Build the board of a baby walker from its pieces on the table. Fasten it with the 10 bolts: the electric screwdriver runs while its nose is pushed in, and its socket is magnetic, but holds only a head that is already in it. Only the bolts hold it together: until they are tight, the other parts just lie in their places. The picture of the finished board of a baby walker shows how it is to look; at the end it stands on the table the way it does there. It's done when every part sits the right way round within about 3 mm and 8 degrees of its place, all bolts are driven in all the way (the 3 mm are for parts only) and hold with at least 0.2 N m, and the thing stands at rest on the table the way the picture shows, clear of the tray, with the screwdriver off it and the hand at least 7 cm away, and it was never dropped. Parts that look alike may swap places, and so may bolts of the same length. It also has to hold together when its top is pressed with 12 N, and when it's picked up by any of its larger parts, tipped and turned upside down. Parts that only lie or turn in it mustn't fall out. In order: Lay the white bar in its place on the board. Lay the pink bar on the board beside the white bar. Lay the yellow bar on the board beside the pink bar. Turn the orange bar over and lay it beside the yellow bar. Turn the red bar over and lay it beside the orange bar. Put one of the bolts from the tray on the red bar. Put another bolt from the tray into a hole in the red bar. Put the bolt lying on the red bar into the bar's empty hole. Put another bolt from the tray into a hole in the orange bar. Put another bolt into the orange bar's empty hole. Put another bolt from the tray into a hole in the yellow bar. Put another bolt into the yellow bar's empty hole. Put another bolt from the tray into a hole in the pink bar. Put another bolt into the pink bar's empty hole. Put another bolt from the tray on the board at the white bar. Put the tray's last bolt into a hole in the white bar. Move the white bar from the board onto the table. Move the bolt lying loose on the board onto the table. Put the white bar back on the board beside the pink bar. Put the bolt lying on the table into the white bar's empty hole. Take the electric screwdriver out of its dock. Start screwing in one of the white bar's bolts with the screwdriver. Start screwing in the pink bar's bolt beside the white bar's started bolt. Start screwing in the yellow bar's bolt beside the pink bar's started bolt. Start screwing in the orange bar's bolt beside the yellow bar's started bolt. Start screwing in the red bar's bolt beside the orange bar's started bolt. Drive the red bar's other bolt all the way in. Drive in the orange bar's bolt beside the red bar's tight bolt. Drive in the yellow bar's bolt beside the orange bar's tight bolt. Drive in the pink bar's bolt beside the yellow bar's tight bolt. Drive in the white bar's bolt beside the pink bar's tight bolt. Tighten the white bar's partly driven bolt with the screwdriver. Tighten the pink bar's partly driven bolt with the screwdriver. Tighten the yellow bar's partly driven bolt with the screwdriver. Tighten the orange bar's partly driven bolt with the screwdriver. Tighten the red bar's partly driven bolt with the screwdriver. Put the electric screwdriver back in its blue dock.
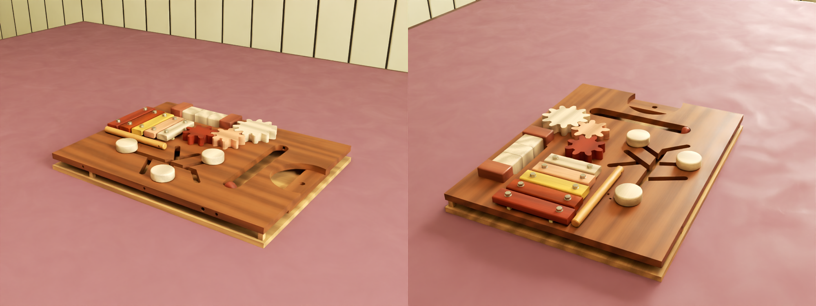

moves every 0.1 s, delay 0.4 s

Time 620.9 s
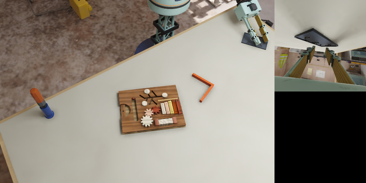C556 R684765527535539415592500538050e716630591

hold
hold
hold
hold
hold
R500500500500500500460
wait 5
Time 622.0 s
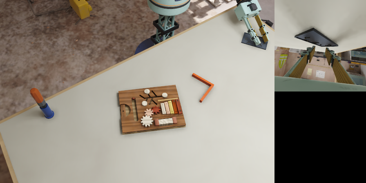C556 R684765526535539415592500538050e716630591

hold
R500503499
R500505499
R499506499
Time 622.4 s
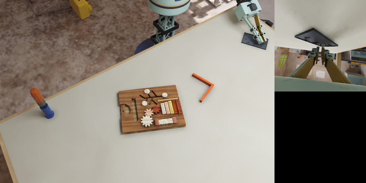C556 R684765526535539415592500538010e716630591

R499505500
R499505500
R499504501
R499503500
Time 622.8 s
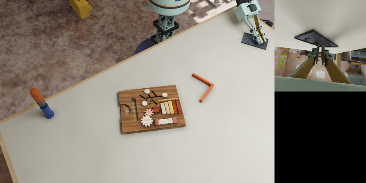C556 R684767526535539415592500538010e716631590

hold
hold
R501501500500501500495
R501501500500501500495
